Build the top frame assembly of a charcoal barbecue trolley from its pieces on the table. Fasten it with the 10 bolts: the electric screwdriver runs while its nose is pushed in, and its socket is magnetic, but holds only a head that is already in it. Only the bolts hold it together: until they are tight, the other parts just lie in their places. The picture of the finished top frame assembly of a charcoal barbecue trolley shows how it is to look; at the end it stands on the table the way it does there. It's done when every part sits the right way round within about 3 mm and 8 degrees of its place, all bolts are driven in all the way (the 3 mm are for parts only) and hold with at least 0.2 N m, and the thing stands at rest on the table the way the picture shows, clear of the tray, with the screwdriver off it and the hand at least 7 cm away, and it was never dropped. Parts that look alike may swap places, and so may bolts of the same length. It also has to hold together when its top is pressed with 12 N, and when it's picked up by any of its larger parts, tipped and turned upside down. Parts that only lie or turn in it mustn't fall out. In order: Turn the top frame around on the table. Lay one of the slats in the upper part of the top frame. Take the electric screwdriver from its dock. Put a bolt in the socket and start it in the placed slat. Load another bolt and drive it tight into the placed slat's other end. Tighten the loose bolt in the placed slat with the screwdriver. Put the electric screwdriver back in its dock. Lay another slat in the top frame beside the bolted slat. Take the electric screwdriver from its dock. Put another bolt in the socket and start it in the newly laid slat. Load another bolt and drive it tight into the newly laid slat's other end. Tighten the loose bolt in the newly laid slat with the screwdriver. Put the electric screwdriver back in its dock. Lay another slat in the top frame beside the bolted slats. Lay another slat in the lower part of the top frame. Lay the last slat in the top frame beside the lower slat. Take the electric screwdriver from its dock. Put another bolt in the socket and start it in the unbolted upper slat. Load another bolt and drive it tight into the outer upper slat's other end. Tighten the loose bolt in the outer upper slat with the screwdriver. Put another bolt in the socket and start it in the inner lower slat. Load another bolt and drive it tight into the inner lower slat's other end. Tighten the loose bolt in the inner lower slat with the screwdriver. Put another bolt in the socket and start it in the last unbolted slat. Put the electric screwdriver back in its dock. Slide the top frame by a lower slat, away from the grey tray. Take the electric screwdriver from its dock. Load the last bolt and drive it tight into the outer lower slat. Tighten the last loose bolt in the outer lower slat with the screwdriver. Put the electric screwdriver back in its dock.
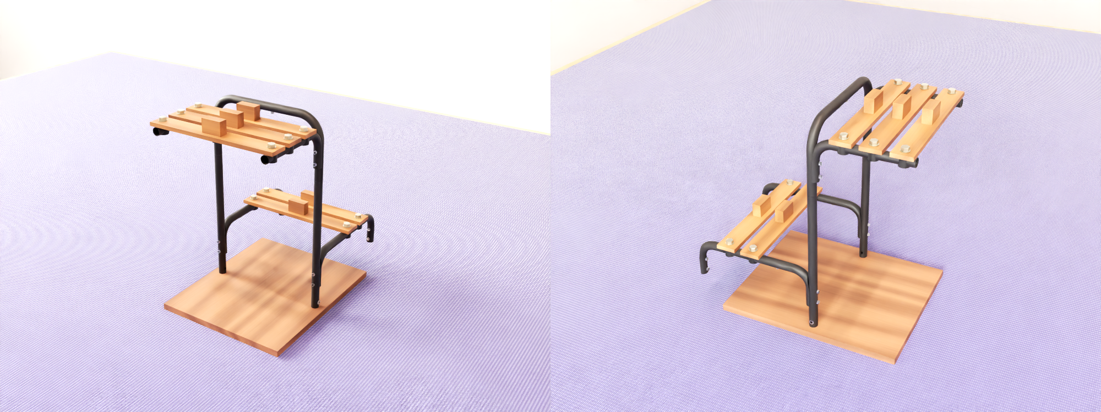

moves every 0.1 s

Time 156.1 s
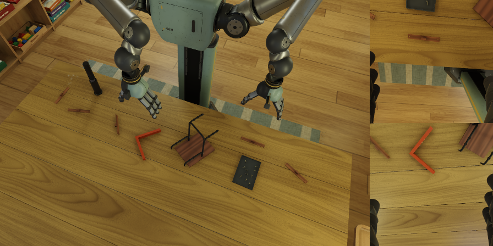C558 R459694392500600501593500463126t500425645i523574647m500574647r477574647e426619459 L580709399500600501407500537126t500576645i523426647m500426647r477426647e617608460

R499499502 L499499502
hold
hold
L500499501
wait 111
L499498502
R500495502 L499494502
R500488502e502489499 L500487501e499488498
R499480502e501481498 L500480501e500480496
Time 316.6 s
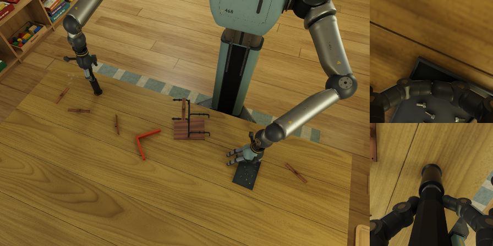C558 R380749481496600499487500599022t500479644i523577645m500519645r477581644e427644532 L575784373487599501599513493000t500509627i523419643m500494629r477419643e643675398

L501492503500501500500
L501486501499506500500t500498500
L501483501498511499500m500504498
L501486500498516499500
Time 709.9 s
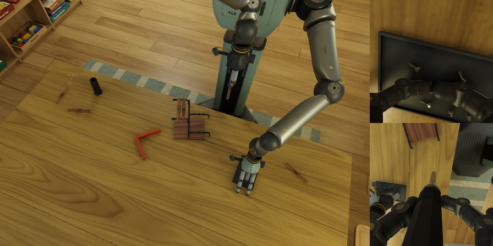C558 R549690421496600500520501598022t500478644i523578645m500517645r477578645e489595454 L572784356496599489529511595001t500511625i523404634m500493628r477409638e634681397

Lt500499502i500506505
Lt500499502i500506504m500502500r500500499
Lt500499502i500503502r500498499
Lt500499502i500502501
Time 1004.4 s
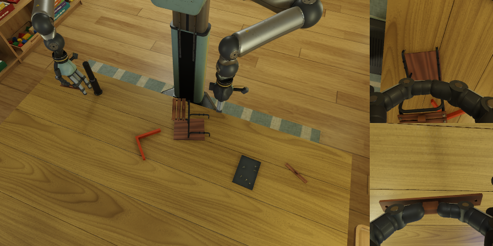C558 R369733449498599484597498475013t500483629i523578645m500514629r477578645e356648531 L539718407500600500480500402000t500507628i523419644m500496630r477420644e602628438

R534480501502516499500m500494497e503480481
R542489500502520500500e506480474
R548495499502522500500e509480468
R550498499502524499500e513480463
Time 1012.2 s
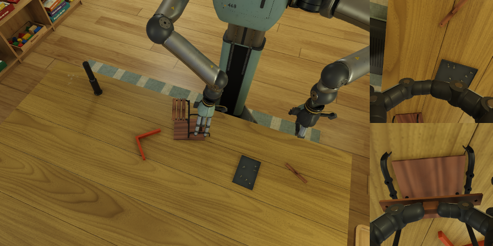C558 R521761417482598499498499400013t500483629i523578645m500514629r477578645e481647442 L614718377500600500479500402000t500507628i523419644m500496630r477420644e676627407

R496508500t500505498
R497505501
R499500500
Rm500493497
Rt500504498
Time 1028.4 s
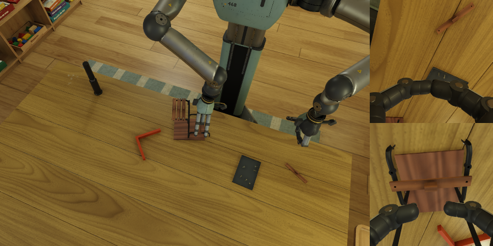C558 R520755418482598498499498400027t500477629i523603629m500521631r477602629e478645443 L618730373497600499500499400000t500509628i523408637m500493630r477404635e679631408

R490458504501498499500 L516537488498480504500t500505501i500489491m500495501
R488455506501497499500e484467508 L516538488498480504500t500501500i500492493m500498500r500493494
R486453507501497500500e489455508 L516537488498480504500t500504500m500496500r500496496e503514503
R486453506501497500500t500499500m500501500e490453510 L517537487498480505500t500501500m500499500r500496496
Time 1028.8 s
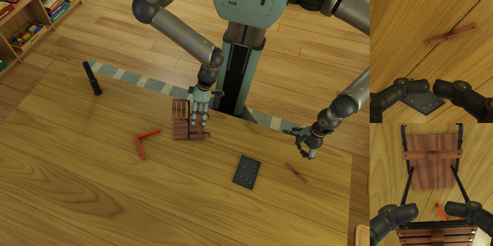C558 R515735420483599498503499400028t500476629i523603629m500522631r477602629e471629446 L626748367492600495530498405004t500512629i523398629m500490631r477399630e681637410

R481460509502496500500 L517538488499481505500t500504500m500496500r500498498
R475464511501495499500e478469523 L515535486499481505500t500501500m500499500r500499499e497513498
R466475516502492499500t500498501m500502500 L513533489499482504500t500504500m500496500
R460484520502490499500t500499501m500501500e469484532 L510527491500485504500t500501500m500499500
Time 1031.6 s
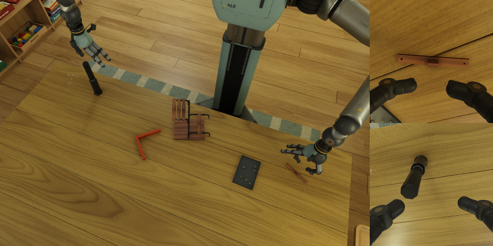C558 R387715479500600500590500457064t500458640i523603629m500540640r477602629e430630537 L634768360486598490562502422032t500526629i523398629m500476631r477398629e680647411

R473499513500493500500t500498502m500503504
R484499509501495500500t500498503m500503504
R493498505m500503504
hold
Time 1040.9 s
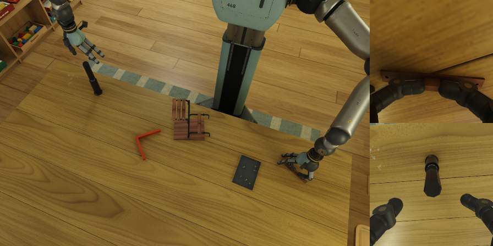C558 R380715482501600500593500462070t500455644i523603629m500543645r477602629e429628533 L631783358485598492563503423013t500517628i523408637m500486629r477420644e674661409

L502496500
L499490502499501499500i500507504
L494484505499502500500i500507504
L484481510499503500500i500507504
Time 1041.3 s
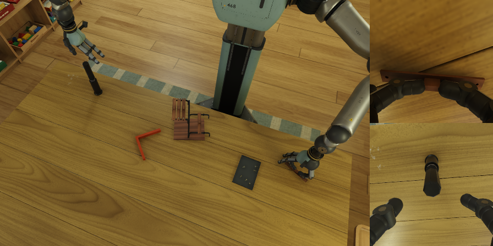C558 R380714482501600501593500462070t500455644i523603629m500543645r477602629e429628533 L630779358485598491562502422013t500517628i523415642m500486629r477422645e676659410

L476480515499505499500i500506503m500507497
L468483520500507499500i500505502
L462488524501507500500
L459491525500508500500e487500490
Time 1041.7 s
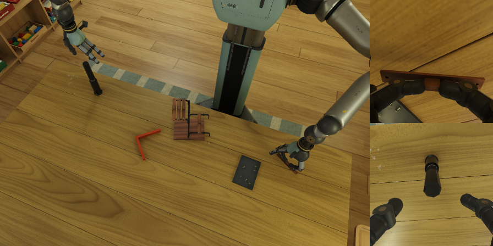C558 R380715482501600500593500462070t500455644i523603629m500543645r477602629e429628533 L617772366485599492555501417013t500517629i523422645m500486629r477422645e676657409

L460492526500508500500
L460492525501508500500
L460492525501508500500
L458491525500508500500
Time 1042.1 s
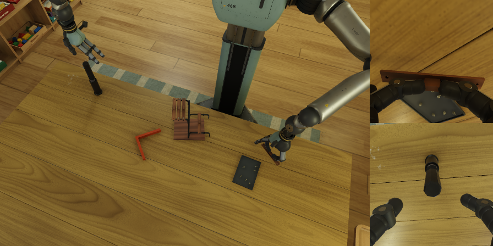C558 R380715482501600501593500462070t500455644i523603629m500543645r477602629e429628533 L599768377485599494544501410013t500517629i523422645m500486629r477422645e669658405

L459491525500508500500
L460491526501509500500e472503487
L461492527501508500500
L461492526500508500500
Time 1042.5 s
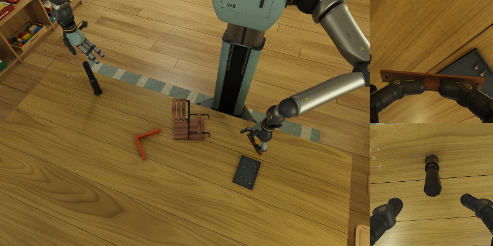C558 R380715482501600501593500462070t500455644i523603629m500543645r477602629e429628533 L581765388484599496533502406013t500517629i523422645m500486629r477422645e658660400

L460491525500508500500
L459491525500508500500
L459493525500508500500e460503490
L459494525500508501500
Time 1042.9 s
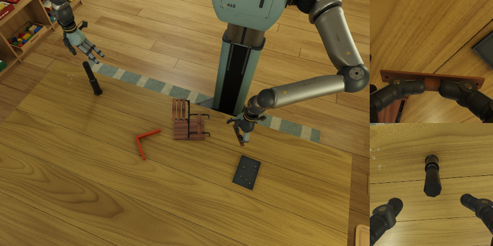C558 R380715482501600501593500462070t500455644i523603629m500543645r477602629e429628533 L563762399484599498521501402013t500517629i523422645m500486629r477422645e642662395

L461494525500508501500
L461493525500508500500
L460492524500508500500
L460492524500508501500
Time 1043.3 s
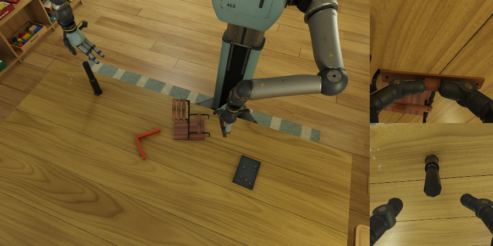C558 R380715482501600500593500462070t500455644i523603629m500543645r477602629e429628534 L545759409484599500509501400013t500517629i523422645m500486629r477422645e625664394

L462493523500508501500e457499503
L467497520500507500500
L473502516500505500500
L481508511500503501500
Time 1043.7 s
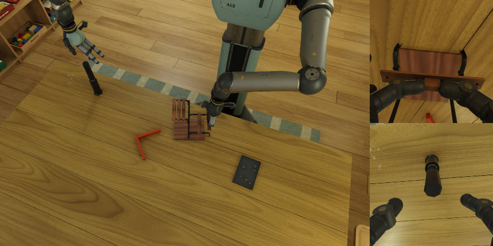C558 R380715482501600501593500462070t500455644i523603629m500543645r477602629e429628534 L530758417484599502499502400013t500517629i523422645m500486629r477422645e609664396

L489512505
L495512501
L498508501
L500504501
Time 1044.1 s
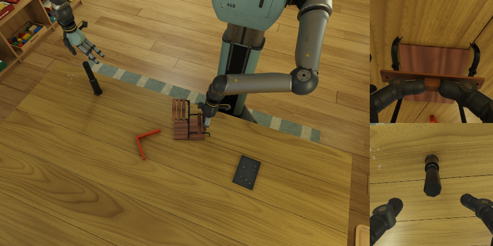C558 R380715482501600501593500462070t500455644i523603629m500543645r477602629e429628534 L526763419483599502498502400013t500517629i523422645m500486629r477422645e605667397

hold
hold
hold
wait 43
L501501500
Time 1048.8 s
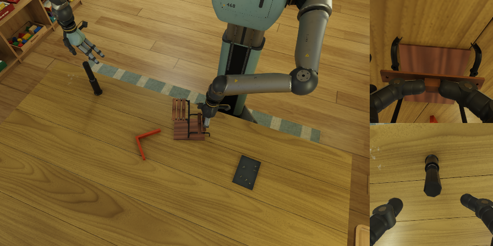C558 R380715482501600501593500462070t500455644i523603629m500543645r477602629e429628534 L526763419483599502498501400013t500517629i523422645m500486629r477422645e605667398

L501504499500501500500
L501507499
L501507499
L501505500
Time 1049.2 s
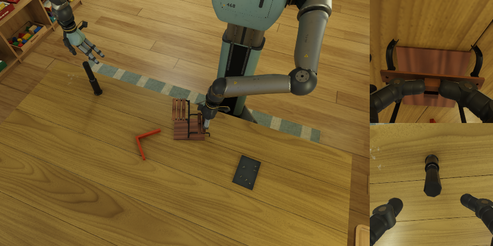C558 R380715482501600501593500462070t500455644i523603629m500543645r477602629e429628534 L526766418483599502497502400013t500517629i523422645m500486629r477422645e605669398

L501504500
hold
L501501500
hold
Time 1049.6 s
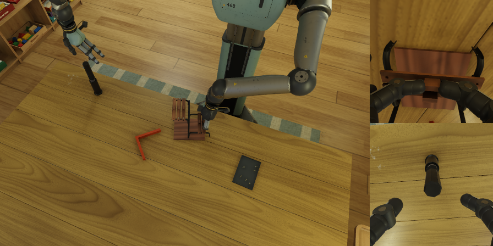C558 R380715482501600500593500462070t500455644i523603629m500543645r477602629e429628534 L526767418483599502497502400013t500517629i523422645m500486629r477422645e605669398

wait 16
Lm500507496
hold
hold
hold
hold
hold
L501498501
hold
L502498500
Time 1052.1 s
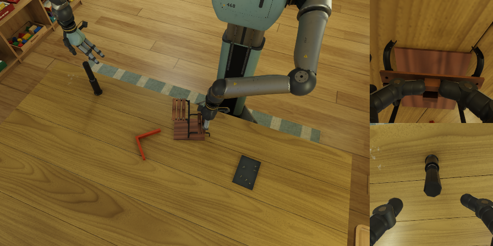C558 R380715482501600501593500462070t500455644i523603629m500543645r477602629e429628534 L526767418483599502497501400013t500517629i523422645m500486629r477422645e605669398

hold
L502500501
L501501501
hold
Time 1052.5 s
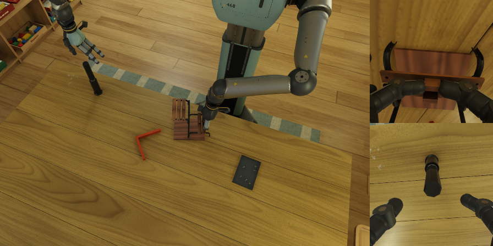C558 R380715482501600501593500462070t500455644i523603629m500543645r477602629e429628534 L526767418483599502497502400013t500517629i523422645m500486629r477422645e605669398

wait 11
Lm500506497
hold
hold
hold
hold
hold
hold
hold
hold
hold
Lt500497499m500505498
Lt500499500m500501500
Lt500501500m500499500
hold
Lt500501500
Lt500501500m500499500
Lt500504500i500498499m500497500r500498499
Lt500506500i500490495m500494500r500490495
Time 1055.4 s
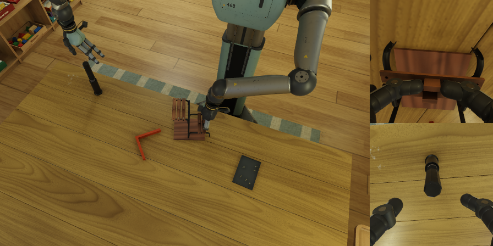C558 R380715482501600501593500462070t500455644i523603629m500543645r477602629e429628534 L526767418483599502497502400020t500520629i523421644m500483629r477421645e605669398

Lt500505500i500483491m500495501r500486492
Lt500502500i500486492r500486492
Li500488491r500487491
Li500491493r500489492
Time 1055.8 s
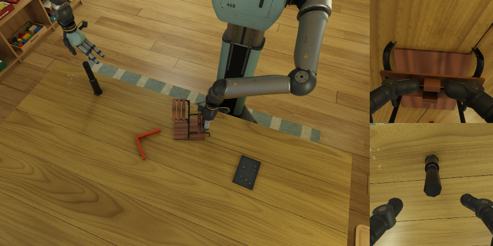C558 R380715482501600501593500462070t500455644i523603629m500543645r477602629e429628534 L526767418483599502497502400027t500523629i523404634m500479630r477404635e605669398

Li500492494r500492494
hold
Lr500498498
hold
hold
Lr500497497
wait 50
Rt500498501m500502501
Rt500491503m500510503
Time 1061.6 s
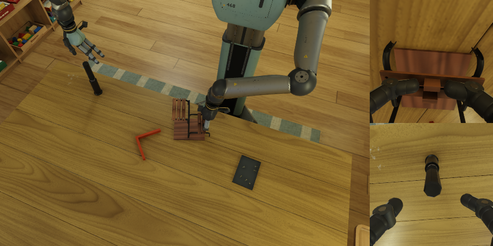C558 R380715482501600501593500462071t500455644i523603629m500544645r477602629e429628534 L526767418483599502497502400027t500523629i523398629m500479630r477400631e605669398

Rt500482504m500520503
Rt500474501m500524501
Rt500477499m500520499
Rm500511498
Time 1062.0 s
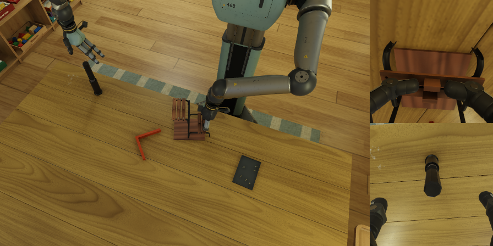C558 R380715482501600501593500462122t500431647i523603629m500570648r477602629e429628534 L526767418483599502497502400027t500523629i523398629m500479630r477400631e605669398

hold
Rt500498499
hold
hold
hold
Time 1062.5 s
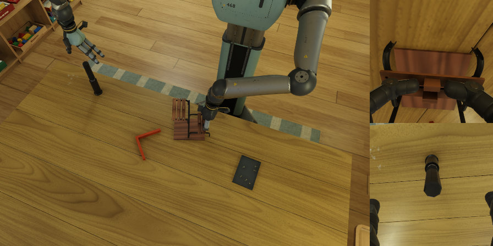C558 R380715482501600501593500462126t500425645i523603629m500574646r477602629e429628534 L526767418483599502497502400027t500523629i523398629m500479630r477400631e605669398

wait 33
Rm500499500
R502500501500501500500t500502501i500499501m500496502 L502497501
R502501501500502500500t500506502i500495504m500490503r500496504 L502493501
R502504500501505500500t500513504i500494505m500480505r500494505 L502488500
R501507499502507499500t500518505i500494505m500471505r500494505 L502482498500502500500t500499500r500498498
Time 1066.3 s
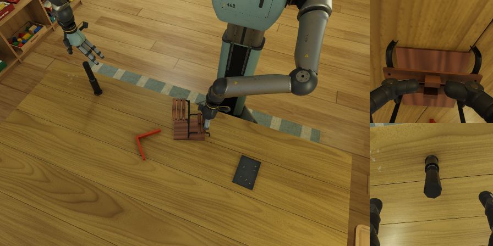C558 R380716482501600501591500459116t500430647i523599632m500564650r477599632e429628533 L526765418483599502497501400027t500523629i523398629m500479630r477400631e605668398

R501510499503509499500t500518504i500494505m500474503r500494505 L506481492499507499500r500497497
R501512499503511499500t500517502i500494505m500476500r500494505 L511484483498512498500r500498498
R502514499503511499500t500511500i500493505m500488499r500493505 L518492476496519497500t500499500m500502500
R502515500502510499500t500511498i500493504m500489497r500494504 L524499468495525497500t500497499i500502502m500505498r500500499
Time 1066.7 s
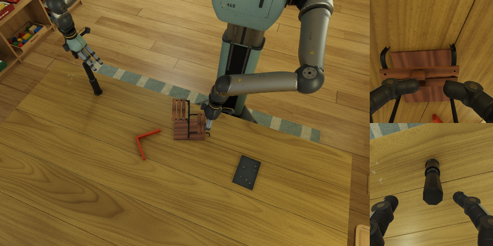C558 R380722481503600506584500446068t500449651i523592638m500534652r477592638e429628526 L531759411486599501479498402026t500522629i523398629m500479630r477400632e608662395

R502515501502507500500t500500495i500510491m500509495r500510492 L526505464496528497500t500495498i500506505m500508497r500503502
R502515500501504500500t500509494i500514489m500506495e499510489 L526508463496531496500t500494497i500508506m500509496r500505504e507485495
R502515500t500504496i500511491m500510497r500511491 L526509462496531496500t500495498i500507505r500505504
R501517502t500502498i500505496m500506499 L527509461496531496500t500496500i500506505m500503500r500503502
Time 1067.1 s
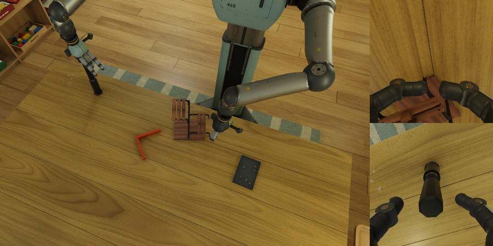C558 R380729481505600507580501440064t500457646i523601630m500538647r477601631e428631523 L541762395492600500439495421011t500517626i523406636m500488627r477408638e613656392

R501517501t500496499m500507500 L529509460496531496500t500502502i500501500m500495504r500499499
R501516501t500501500m500501500e500511492 L528508462497531496500i500491493m500495504r500488490
R501517501m500498500 L528509462498532495500t500501502
R502517501t500501500m500499500 L527509462498531495500t500499501m500500501
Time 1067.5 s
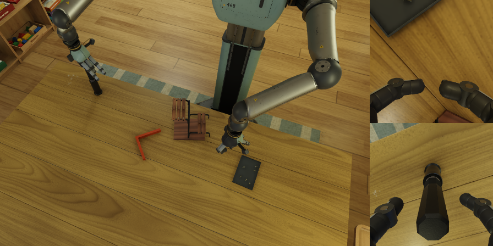C558 R380737481505600507580501440068t500456645i523603629m500542647r477601630e428635521 L553766378498600499410498457016t500518628i523400631m500484630r477400632e614651391

R501516500t500503500m500497500 L527509462498531495500r500497497
R501514500t500505500m500495500 L526509462499531495500t500498500
R502512501 L526509463500531495500m500501499
R502509501t500505500m500495500 L526509464500531495500t500497499i500502501m500504498r500503503e491509503
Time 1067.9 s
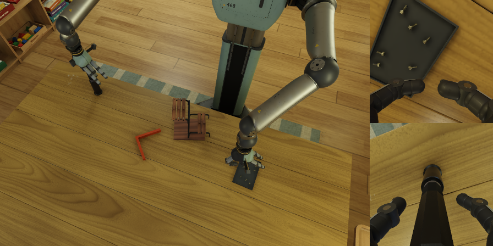C558 R380744481505600507580501440061t500460645i523603629m500538647r477601630e428638519 L565771361505600497400505503013t500516629i523398630m500485630r477398629e611650392

R502507501t500505500m500495500 L524508466500529495500t500495498i500505504m500507497r500506505e493516504
R502505501t500505500m500495500 L523509470500525495500t500495497i500506505m500508496r500506505
R502503501t500505500m500495500 L517506477500519497500t500501501i500500501m500498502r500501501
R501501501t500505500m500494500 L511504486500513498500t500502502i500495496m500496503r500495496e491511505
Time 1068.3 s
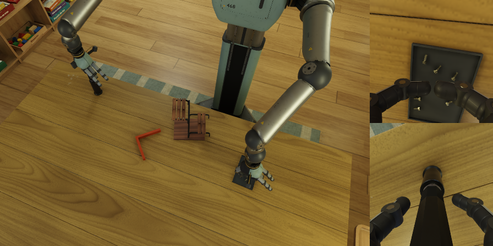C558 R380747481505600507580501440050t500465645i523603629m500533647r477601630e428640518 L573774347510599495409511539003t500512627i523402633m500491628r477403633e608655393

Rt500502499m500498499 L507502493500507499500
R502499501t500507498i500497502m500490497r500499500
Rt500513497i500494505m500482495r500497503
Rt500513497i500494505m500482495r500494505
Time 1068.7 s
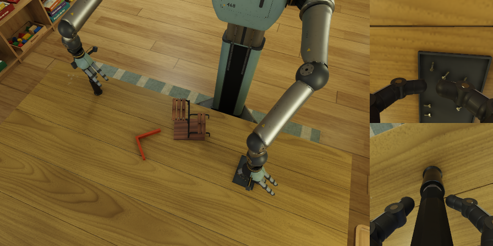C558 R380747481505600507580500440032t500472644i523600631m500522644r477599633e428639518 L575775345511599495411512545009t500514629i523397629m500487630r477398630e608657394

Rt500498501i500503498m500506502r500504496
Rm500511503
Rt500493502m500512503
Rt500497501m500505501
